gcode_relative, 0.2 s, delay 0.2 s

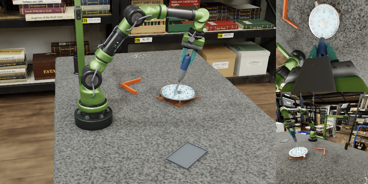R 448 73 993, -19 16 -97, 91 -35 -24, 34. Camera -90 -1337 1534, 19 88 -43, 98 -21 1

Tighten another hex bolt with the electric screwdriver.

G91 G1 X0.0 Y0.0 Z-1.8 A0.0 B0.0 C0.0 S0.0
